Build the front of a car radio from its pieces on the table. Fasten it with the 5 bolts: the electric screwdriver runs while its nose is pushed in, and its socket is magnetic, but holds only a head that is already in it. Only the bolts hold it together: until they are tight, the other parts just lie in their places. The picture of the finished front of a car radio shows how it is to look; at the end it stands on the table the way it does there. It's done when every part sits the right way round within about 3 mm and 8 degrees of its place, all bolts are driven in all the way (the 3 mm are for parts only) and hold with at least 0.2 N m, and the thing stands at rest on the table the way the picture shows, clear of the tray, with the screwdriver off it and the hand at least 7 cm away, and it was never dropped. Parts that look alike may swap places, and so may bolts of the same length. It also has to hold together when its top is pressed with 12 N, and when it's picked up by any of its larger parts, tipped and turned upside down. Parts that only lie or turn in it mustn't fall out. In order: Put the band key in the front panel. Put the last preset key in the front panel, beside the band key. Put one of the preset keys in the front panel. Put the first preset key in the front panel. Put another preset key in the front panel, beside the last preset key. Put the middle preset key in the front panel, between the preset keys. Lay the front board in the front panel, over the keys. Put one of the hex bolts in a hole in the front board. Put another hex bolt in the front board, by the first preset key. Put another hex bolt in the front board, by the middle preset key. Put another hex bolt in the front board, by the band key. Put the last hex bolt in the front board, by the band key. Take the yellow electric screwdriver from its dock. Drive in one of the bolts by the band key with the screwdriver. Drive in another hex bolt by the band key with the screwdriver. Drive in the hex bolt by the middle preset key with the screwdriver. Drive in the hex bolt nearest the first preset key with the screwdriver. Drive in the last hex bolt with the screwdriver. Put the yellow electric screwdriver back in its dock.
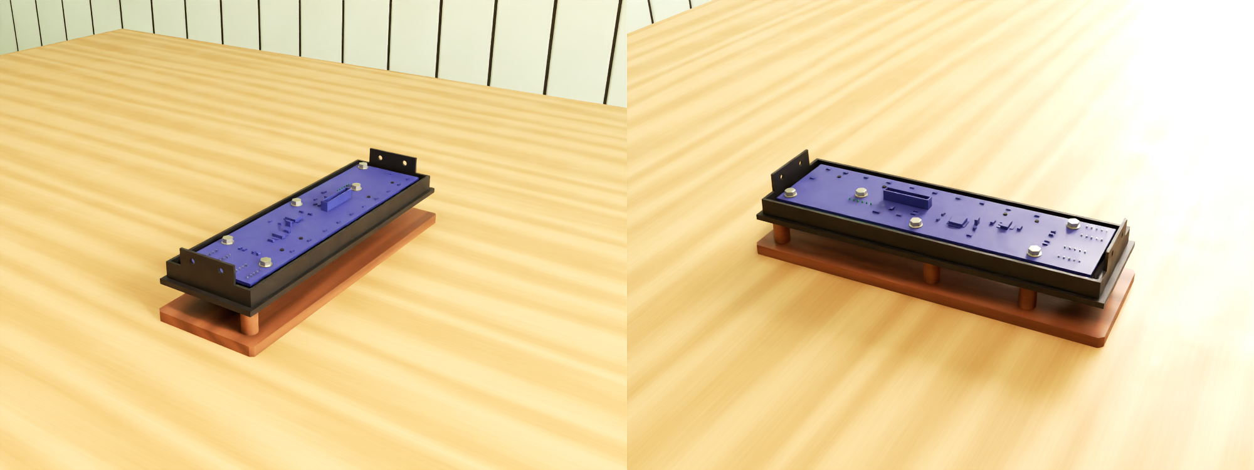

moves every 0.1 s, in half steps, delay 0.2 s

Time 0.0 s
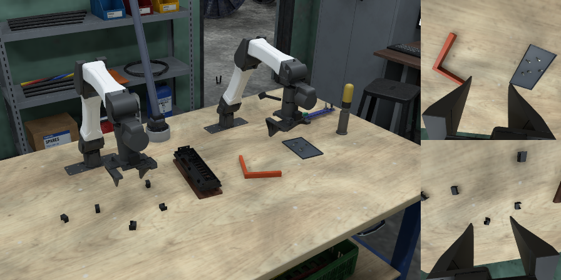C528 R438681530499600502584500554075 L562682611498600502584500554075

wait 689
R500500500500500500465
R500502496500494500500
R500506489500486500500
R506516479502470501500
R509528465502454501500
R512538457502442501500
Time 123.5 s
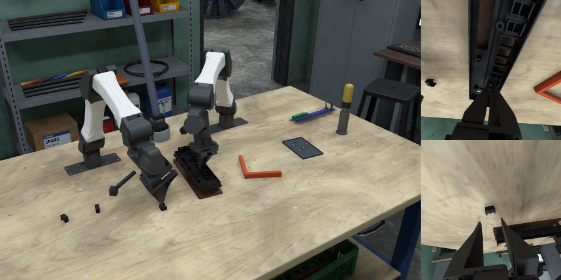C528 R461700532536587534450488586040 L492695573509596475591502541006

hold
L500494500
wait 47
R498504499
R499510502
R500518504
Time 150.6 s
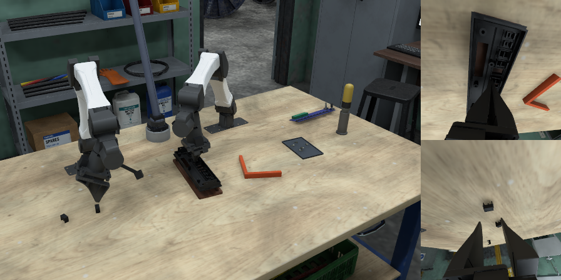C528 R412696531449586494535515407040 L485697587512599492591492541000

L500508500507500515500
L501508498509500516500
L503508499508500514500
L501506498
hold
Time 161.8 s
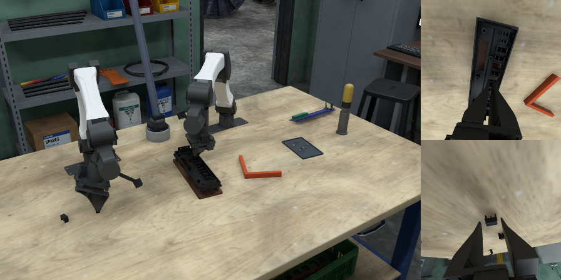C528 R412706532452588496534515407040 L487691586498600499591503541006

R497502501
hold
L500500500500500500504
R499498502 L497500490496496505500
R499490502 L493500478492490510500
R508482497500500496500 L483498459481480521500
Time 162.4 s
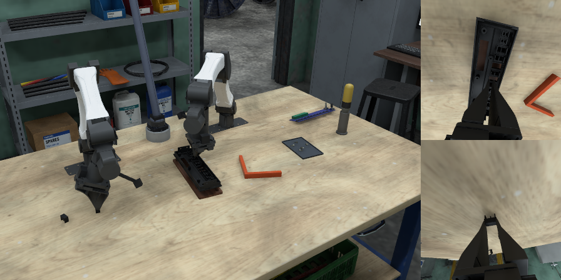C528 R412706531453588496534514407021 L486691586498600499591503540010

R519478490495500490500 L478494438473470532500
R546482481491500479500 L480482424466466540500
R570494473485500467500 L482470416464466544500
R594502465481496454500 L486462418465466547500
R604502462480494450500 L492460424467470547500
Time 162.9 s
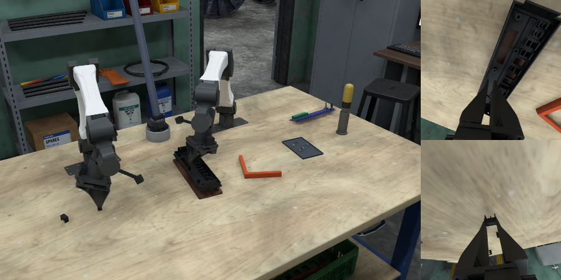C528 R417703529461592493535508407021 L482690573476594476576533555010

R613496466479492447500 L499458435469474548500
R618490472482490446500 L503454446470480546500
R617482480482486446500 L509450459472484545500
R615476484483482444500 L514446469472488545500
R615470494483478444500 L518442481475492544500
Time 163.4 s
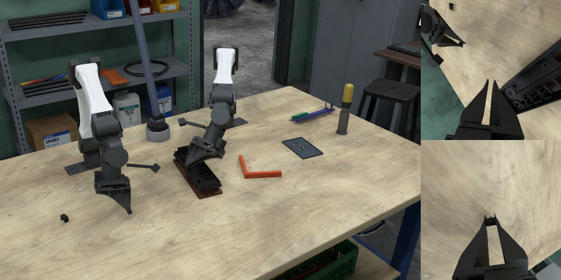C528 R444703521504597476537477410021 L481681556452569446542572555010

R613462502484476445500 L520438493476496542500
R610452514485472443500 L521438506474498540500
R603444522483468442500 L525444520475502538500
R591440536483464444500 L526454533479506533500
R582434550484460445500 L525462541482510532500
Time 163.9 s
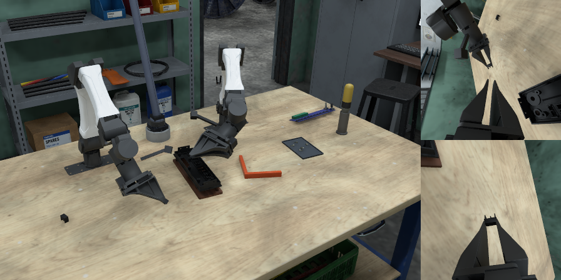C528 R469695520548582469536449422021 L485669552437539432512590541010

R570432563484458447500 L522470549486512527500
R559432571483456449500 L519478552487512523500
R542440582483454453500 L516484549490510515500
R528450585484452458500 L511490538492508510500
R517460585484452462500 L507490526495506507500
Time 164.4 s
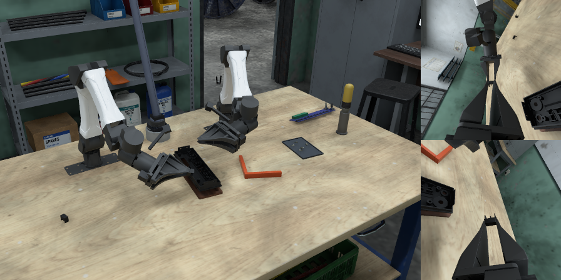C528 R488679532587546483529423443021 L491661561426512434490596528010

R505468583485456467500 L504492517
R497478570488464474500 L502494511
R495488552491474484500
R495496535493482489500
R495500526497488492500
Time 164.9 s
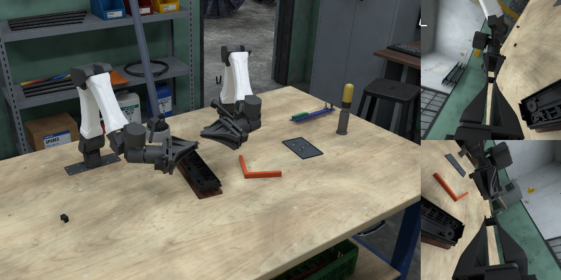C528 R492668552598515516520408465021 L493659567423506436486596525010

R496502516
hold
hold
hold
hold
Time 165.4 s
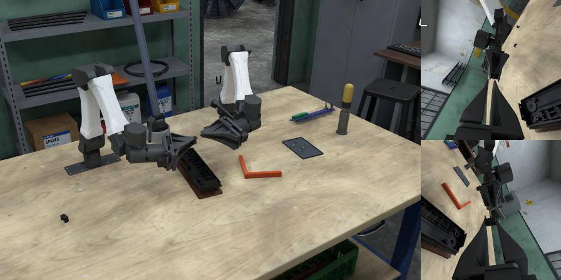C528 R491668556597511522518407468021 L492659567423506437486596525010

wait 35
L499498502
L496498499498502499500
L492500493498502499500
L485502484498504499500
L479506477499506497500
L480508480499506497500
L485506484
hold
hold
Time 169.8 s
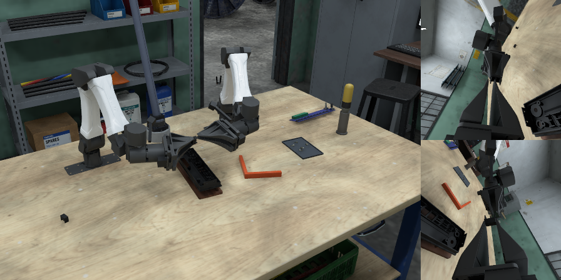C528 R491668556597511522518407468021 L489660564421506439489596524010

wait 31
L497502497500502500490
hold
hold
hold
R500500504500498500515
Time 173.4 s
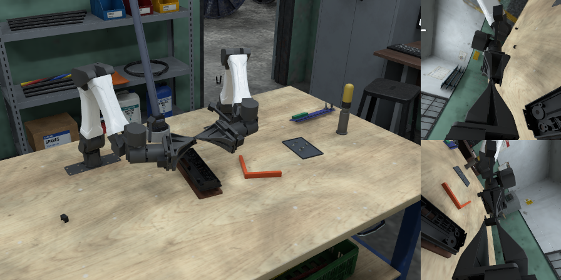C528 R491668556597511522518407468021 L488660563420505440489596524000

hold
hold
hold
R497498503
R485498499500500500500
R475498488499504502504 L496498494501498498500
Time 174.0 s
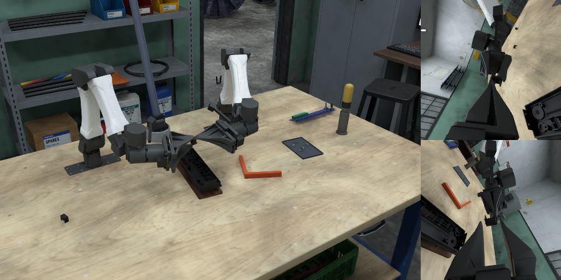C528 R491668556597511522518407468036 L488660563420505440489596524000

R467504464498514506500 L493488489500496496500
R466512436496526511500 L487474482497494492500
R470528414495538519500 L483462472496490488500
R472538400492544527500 L475464463500488483500
R467542396490546533500 L472488462506486479500
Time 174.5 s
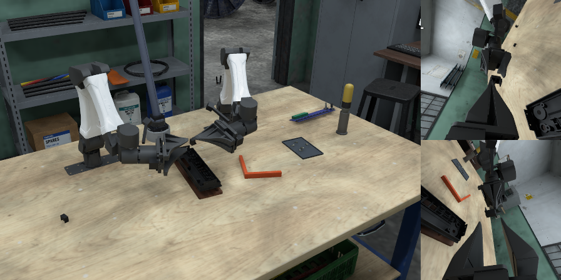C528 R486669550598515513519407468040 L487659561422508438490597524000

R455544398490544537500 L468516465514486473500
R444548404492542540500 L468538473518486468500
R433550413493540542500 L468546482520490465500
R421552421494536545500 L471554493523492462500
R413548431495532547500 L477556504526496460500
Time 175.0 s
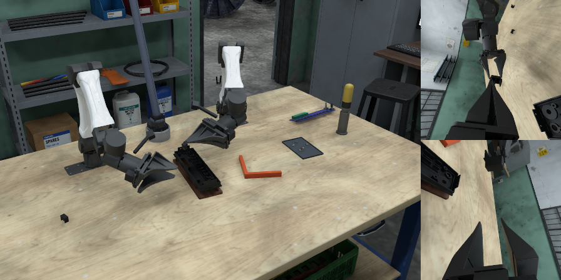C528 R474683523585545472534413464040 L480660553434531431509594534000

R404542442497528548500 L481558516525500456500
R394538453501526549500 L485556529527504452500
R386536468502522552500 L490552543525508450500
R380532478506520553500 L499546555526512448500
R378526488508516552500 L507540567526516448500
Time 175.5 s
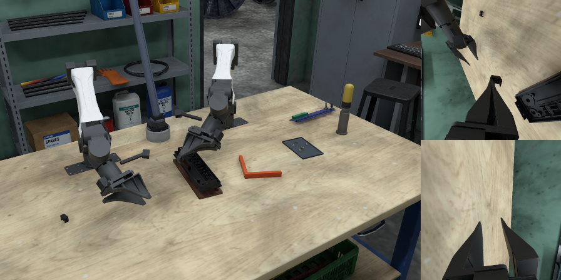C528 R451695509550573454556432453040 L475674556453566441541575552000

R377518498511514551500 L512532575529520447500
R379512510513510552500 L520524582529524447500
R382506519515508551500 L526520585531526447500
R383496526516506549500 L532524585532528448500
R386488530518504548500 L531532578535528453500
